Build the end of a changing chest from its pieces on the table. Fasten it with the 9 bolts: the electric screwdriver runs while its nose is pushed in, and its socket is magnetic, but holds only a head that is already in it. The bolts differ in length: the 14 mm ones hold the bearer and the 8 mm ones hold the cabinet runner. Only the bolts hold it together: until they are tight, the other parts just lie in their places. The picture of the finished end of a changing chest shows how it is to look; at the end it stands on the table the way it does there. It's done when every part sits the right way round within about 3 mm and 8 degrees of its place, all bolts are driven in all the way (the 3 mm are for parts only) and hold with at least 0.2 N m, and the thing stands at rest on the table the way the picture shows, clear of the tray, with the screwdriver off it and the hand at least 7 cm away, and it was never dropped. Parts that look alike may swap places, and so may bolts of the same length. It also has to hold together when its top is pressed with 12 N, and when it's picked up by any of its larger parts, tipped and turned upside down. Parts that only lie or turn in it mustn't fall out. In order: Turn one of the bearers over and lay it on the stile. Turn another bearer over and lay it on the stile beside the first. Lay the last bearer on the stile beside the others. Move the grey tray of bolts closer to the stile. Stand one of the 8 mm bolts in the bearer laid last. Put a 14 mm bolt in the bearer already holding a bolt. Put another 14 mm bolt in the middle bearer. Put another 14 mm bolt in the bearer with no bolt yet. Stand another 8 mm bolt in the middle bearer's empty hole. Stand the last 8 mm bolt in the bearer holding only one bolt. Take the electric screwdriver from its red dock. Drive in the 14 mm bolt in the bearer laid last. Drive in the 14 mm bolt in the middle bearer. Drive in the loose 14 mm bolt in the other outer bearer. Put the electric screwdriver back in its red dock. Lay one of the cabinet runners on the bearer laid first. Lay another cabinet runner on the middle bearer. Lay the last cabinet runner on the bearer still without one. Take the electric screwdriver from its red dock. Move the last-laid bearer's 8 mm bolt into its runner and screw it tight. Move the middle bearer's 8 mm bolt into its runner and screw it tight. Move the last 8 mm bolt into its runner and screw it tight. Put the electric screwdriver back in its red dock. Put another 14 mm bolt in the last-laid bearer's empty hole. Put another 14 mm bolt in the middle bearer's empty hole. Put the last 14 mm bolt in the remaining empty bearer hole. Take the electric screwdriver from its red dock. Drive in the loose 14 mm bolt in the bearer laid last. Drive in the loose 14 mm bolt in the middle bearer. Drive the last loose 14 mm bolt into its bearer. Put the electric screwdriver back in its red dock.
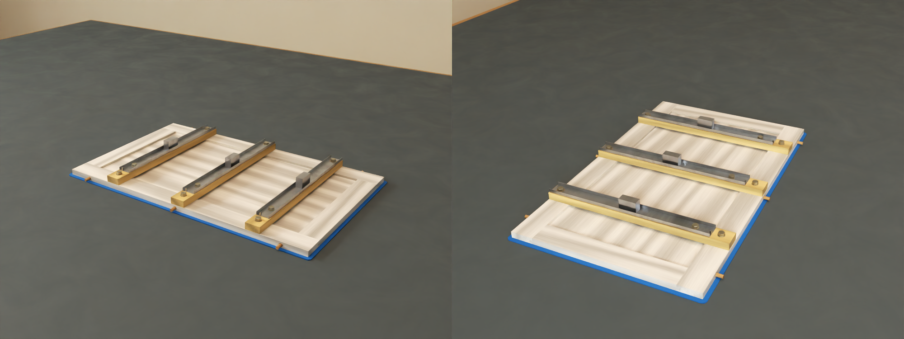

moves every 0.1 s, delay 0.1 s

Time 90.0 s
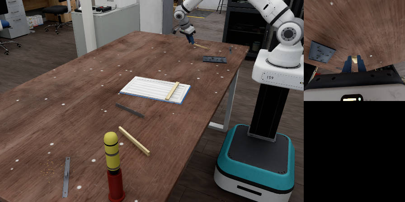C530 R567630665538589524449499586017e602522605

R496516497493500511500
R496515497494500510500
R497513498495500509500
R497513497495500509500
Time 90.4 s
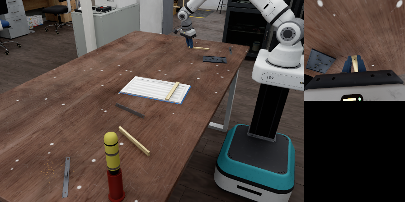C530 R566636664524596515449499586017e605522608

R497514497495500509500
R498513498494500509500
R499514498494500509500
R498514498494500509500
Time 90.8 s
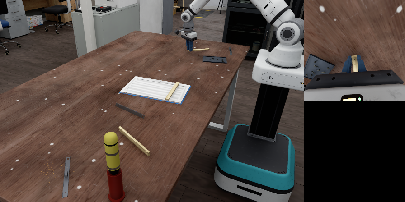C530 R565642664512599508449499586016e607522611

R498514499495500509500
R498512501496500508517
R499508501497500506500
R500504500
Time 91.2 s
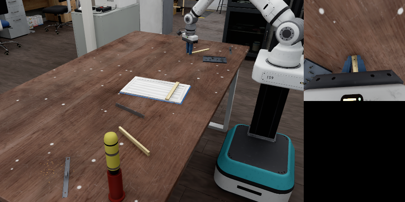C530 R564647663501600502450499586017e609524614

hold
hold
hold
R500499500
R502493501
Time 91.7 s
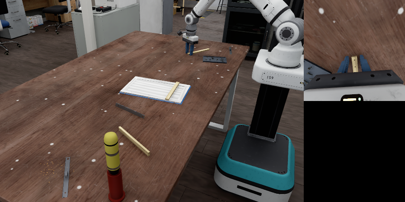C530 R564648663499600501450499586034e610524615

R505484504
R516477510
R530475516
R537480520
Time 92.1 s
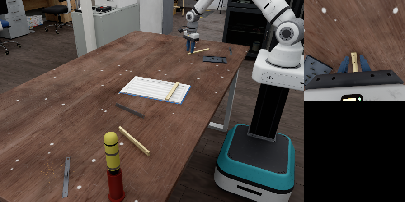C530 R566642665499600501449499586033e612521615

R536488521
R526497517
R517503510
R508504504
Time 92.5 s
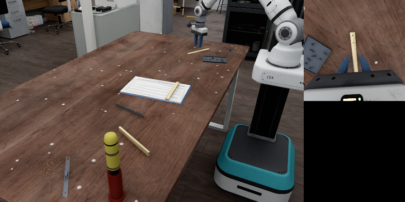C530 R580637673499600501450499586033e621516617

hold
R501501501
hold
R500500500
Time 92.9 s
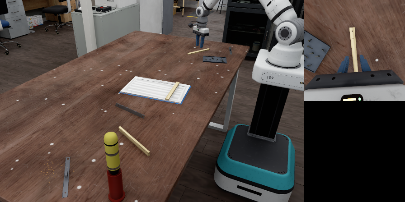C530 R582638674499600501450499586033e622517618

hold
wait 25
R500506500
R501513500
R501518501
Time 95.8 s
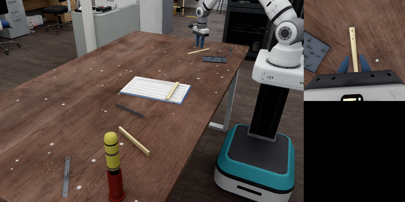C530 R582640674499600501450499586033e622517618

R501518501
R500516501
R500512500
R500506500
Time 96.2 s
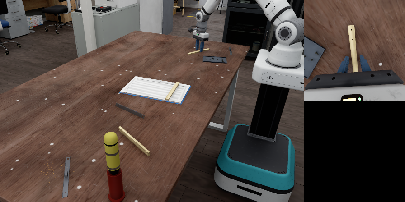C530 R583647675500600501450499586033e620521621

hold
hold
R499500500
hold
hold
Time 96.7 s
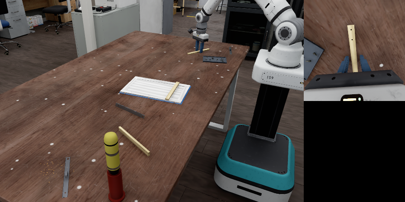C530 R583648675499600501450499586033e620522622

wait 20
R500500500500501500467
hold
hold
hold
hold
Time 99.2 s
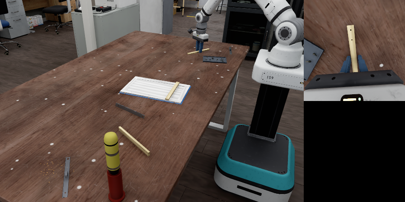C530 R582648675499600501450499587018e620522622

hold
R500499499
R498492494500502500500
R493485487500506500500
